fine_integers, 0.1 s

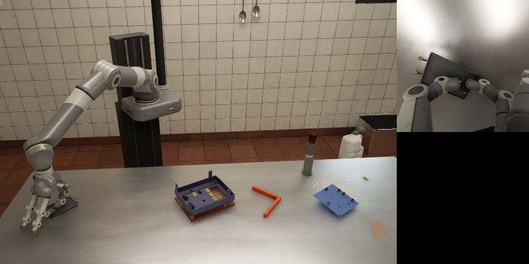R 434 -599 13, 1 -2 -100, 56 -83 2, 10, tips 0 -18 158, 30 125 157, 0 16 160, -30 119 162. Base. Camera 1587 -640 883, -75 47 -47, 54 84 -2
43441,-59887,1265,29832,9048,52,1011,0,-1767,15750,3035,12462,15706,0,1574,15997,-3034,11872,16217,0,0,0

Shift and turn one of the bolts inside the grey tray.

43447,-59902,945,29819,9036,62,994,0,-1705,15760,3034,12473,15735,0,1499,15983,-3034,12425,15660,0,-2,1
